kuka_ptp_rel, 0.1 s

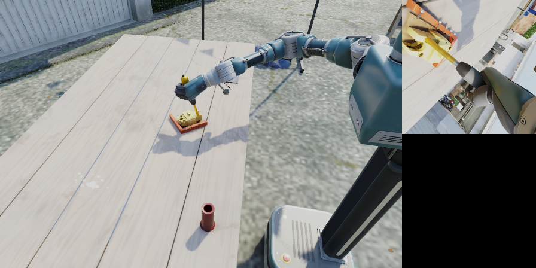R joints 64 52 -78 93 22 -28 -39, 711 -211 920, 90 -35 -25, 26 90 -35, 0, tips 13 46 122, 17 53 124, 6 40 73, -10 39 71, -23 37 69. Torso joints 663. Base. Camera 422 678 1538, 15 -71 -69, -98 -20 -1

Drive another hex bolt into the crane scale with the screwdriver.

PTP_REL {A1 0.32, A2 -0.23, A3 -0.39, A4 -0.30, A5 0.43, A6 -0.12, A7 -0.38}
GRIP(0.3)
SET_base({forward 0.0, left 0.0, turn_left 0.05})
